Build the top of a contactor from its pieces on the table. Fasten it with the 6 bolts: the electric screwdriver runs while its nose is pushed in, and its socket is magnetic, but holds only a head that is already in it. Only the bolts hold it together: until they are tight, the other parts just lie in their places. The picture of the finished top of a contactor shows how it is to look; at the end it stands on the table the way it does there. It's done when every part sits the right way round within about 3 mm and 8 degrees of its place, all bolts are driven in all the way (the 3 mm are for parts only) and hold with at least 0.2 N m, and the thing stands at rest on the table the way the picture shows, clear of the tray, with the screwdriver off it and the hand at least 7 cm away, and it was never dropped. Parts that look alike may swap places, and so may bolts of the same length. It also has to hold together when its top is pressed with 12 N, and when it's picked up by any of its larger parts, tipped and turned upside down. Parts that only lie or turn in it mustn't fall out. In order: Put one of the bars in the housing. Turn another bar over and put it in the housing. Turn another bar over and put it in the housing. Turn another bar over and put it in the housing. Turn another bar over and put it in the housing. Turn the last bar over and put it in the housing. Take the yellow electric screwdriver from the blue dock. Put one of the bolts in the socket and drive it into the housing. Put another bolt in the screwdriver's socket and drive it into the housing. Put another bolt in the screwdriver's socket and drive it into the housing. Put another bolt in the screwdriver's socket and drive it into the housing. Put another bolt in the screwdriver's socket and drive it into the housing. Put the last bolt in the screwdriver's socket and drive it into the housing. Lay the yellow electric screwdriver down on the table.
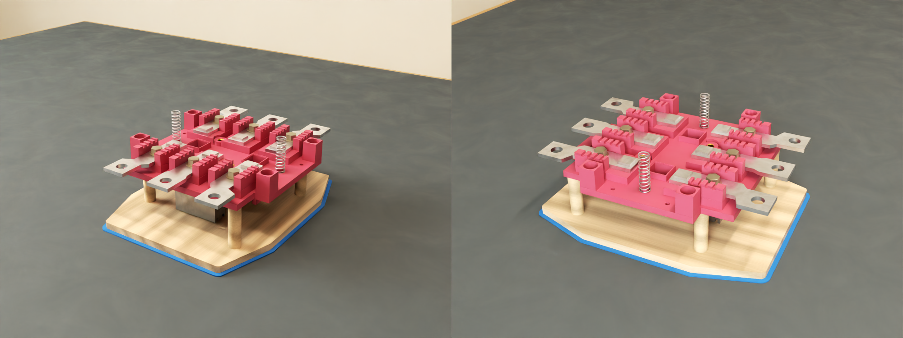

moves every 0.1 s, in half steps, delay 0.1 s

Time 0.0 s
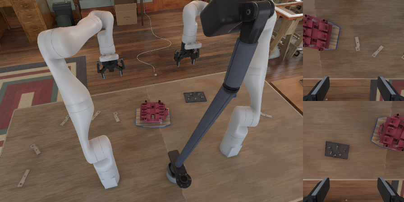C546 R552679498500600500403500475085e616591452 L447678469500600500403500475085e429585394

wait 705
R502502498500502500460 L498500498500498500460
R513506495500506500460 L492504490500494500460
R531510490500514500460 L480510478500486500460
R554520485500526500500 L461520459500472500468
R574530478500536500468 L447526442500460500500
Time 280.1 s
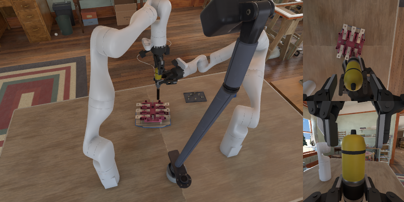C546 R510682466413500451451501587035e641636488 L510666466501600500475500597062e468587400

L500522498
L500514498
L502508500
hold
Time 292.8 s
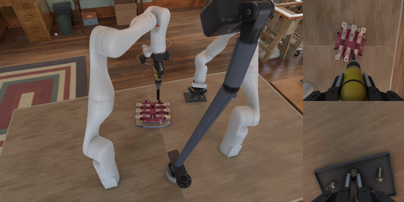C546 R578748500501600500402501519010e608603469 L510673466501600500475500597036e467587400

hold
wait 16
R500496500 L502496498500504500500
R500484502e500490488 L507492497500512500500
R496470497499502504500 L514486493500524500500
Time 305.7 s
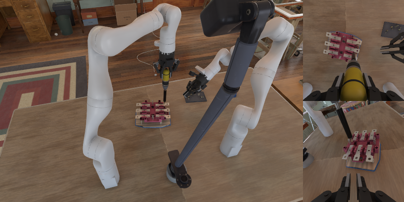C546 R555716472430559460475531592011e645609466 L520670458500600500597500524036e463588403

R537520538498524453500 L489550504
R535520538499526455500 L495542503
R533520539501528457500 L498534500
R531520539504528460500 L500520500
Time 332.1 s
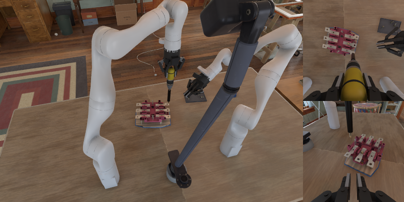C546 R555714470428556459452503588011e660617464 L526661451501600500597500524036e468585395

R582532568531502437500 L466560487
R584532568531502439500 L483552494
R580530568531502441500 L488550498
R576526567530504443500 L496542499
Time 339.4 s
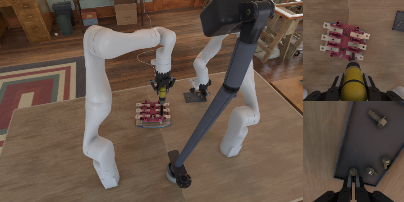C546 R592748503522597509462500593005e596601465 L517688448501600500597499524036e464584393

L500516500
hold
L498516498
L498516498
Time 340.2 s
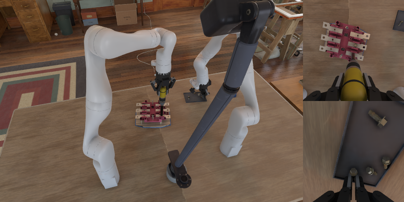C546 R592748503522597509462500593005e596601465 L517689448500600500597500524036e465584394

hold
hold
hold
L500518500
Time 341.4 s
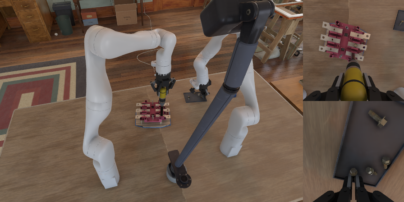C546 R592748503522597509462500593005e596601465 L517690448500600500597500524036e465584394

L498518498
L498518498
L500518498500502498500
hold
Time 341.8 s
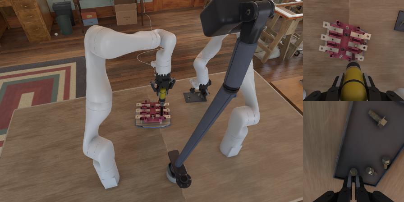C546 R592748503522597509462500593005e596601465 L517690448500600500597500525035e465584394

hold
hold
hold
Le509500496
hold
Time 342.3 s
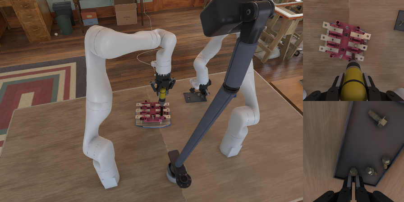C546 R592748503522597509462500593005e596601465 L517690448500600500597500525035e465584394

hold
hold
hold
R500492500
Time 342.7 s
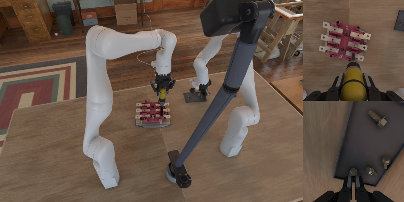C546 R592748503522597509462500593005e596601465 L517690448500600500597500525035e466584393

R500478500
R489464492496498507500
R477456481491498514500
R463456470485498523500
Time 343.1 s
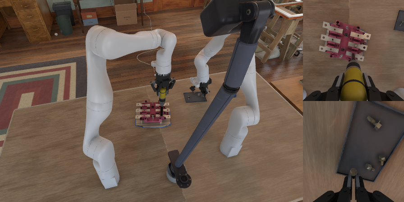C546 R591743501519598508461500592005e599598462 L517690448500600500597500525035e466584393

R451460461481498533500
R444468454478498538500 L500508498
R439472449475496544500 L500496498
R434472445474496548500 L504468499
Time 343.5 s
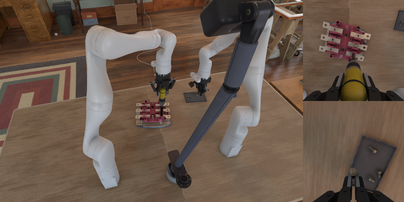C546 R581735493497600495459503591005e614595458 L517690448500600500597500525035e466584393

R430468443473496550500 L508440502
R427462440473496552500 L521414508
R425460436472496556500 L533412517
R424458435472498556500 L545418518
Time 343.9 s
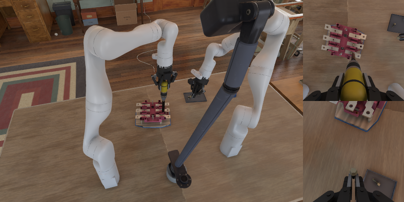C546 R568729482469593480455504589005e634599459 L519680448501600500597499525035e465583391

R422460433472498556500 L549418518
R423462437475498554500 L549418518
R428462442475498554500 L549420518
R433466447478498547500 L544442515
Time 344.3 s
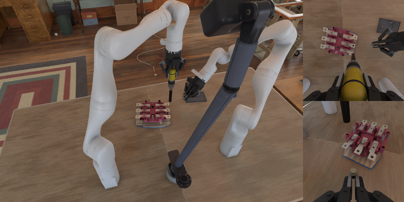C546 R550720468436567462452503588005e654615466 L529661453501600500597499525035e472586396

R438472453484498536500e539590541 L532476511
R446482462491500523500 L519510506
R460492475496500511500 L507522504
R477498485 L500518500500500498500
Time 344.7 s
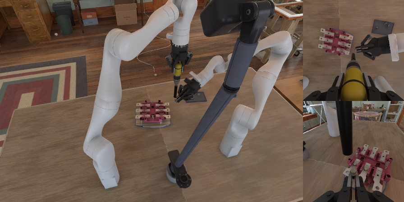C546 R539715459424547456450501587005e663632474 L535657455500600500597500525035e478590401

hold
hold
hold
hold
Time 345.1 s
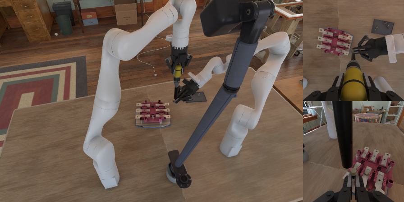C546 R537715458423546456450501587005e662634476 L535659454501600500597499525035e477590400

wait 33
R501498496
R503494495
R506492493
R505492495
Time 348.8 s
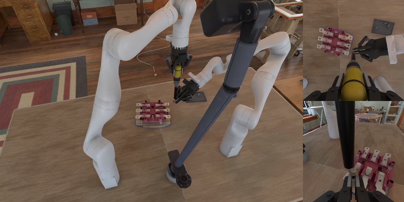C546 R537714457423547456450501587005e662634476 L535659454501600500597499525035e477590401

R503492495
R503490496
R503490496
R502488498
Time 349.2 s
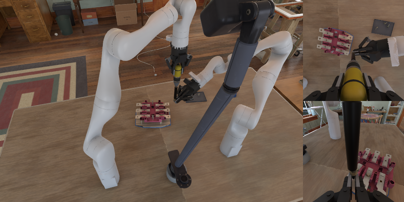C546 R538712456423547456450501587005e663632474 L535659454501600500597499525035e477590401

R500490500
R500492502
R500494500
R500492500
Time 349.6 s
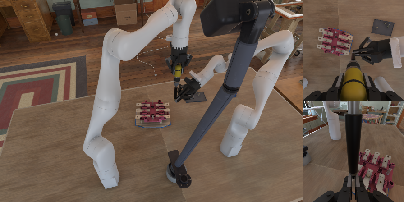C546 R538710456423547456450501587005e663631473 L535659454501600500597499525035e477590401

R500492500
R500492500
R500492500
R500492500
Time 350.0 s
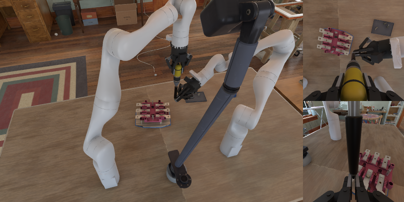C546 R538709456423547456450501587005e663630472 L535658454501600500597499525035e477590400

R500492500
R500490500
hold
R500492500
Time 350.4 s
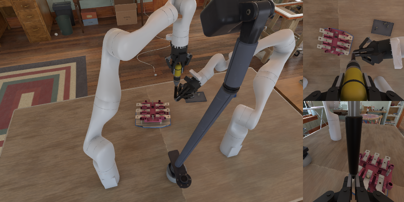C546 R538708456424547456450501587005e663629472 L535658454501600500597499525035e477590400

hold
R500496500
R500500500
R500504500
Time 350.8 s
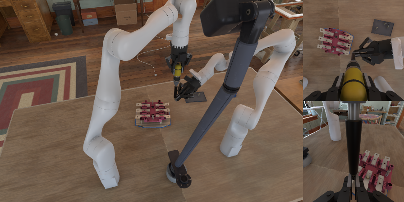C546 R538708456424547456450500587005e663628471 L535658454501600500597499525035e477590401

hold
hold
hold
hold
hold
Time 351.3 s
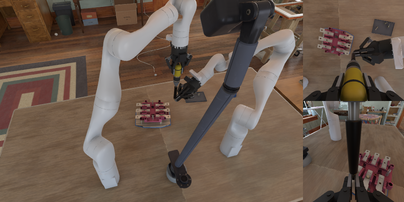C546 R538709456423547456450501587005e663629472 L535658454501600500597499525035e478590401

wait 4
R500504500
R500512500
R500520502
R499524506
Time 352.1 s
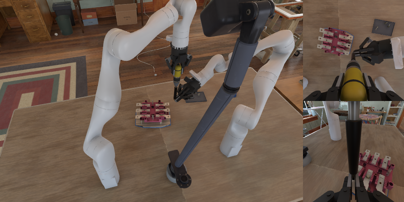C546 R538710456423547456450500587005e664630473 L535659454501600500597499525035e478590401

R496522511
R495518513
R496512509
R499506504
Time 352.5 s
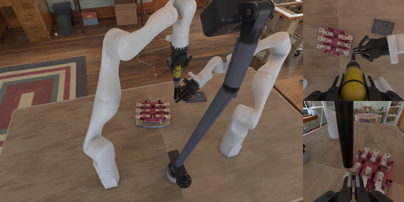C546 R537714458423546456450501587005e663634476 L535659454501600500597499525035e477590401

hold
hold
R500500500
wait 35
R500498498497500505500
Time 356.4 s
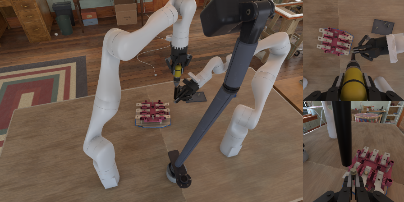C546 R537715458423547456450501587005e662635476 L535659454501600500597499525035e477590401

R501494496493500513500
R503492495488502520500
R504492493485500523500
R502492490487500524500
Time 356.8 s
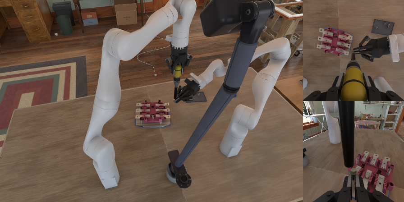C546 R537714457419536454451501587005e667643477 L535659454501600500597499525035e477590400

R502492492487500522500
R502490492491500514500
R500488498
R498486498
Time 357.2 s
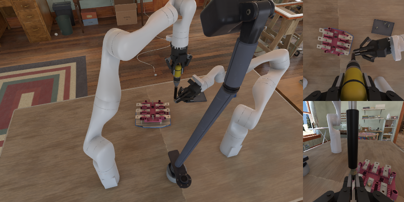C546 R538712456415521452451501587005e674659478 L535659454501600500597499525035e477590400

R498490498
R500492498
hold
R500492500
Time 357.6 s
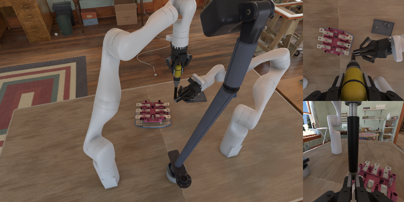C546 R538710455415522452451501587005e674658477 L535658454501600500597499525035e477590401

R500492500
R500490500500500502500
R502492498
R502490500
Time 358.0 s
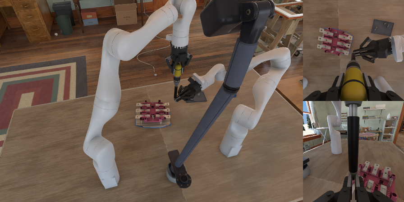C546 R537709456415522452451501587005e674657477 L535658454501600500597499525035e477590400

R500490500
hold
R498492498
hold
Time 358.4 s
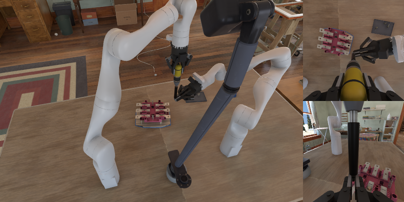C546 R538708455415522452450501587005e674656477 L535658454501600500597499525035e478590401

hold
R500500500
R500502500
R500502500
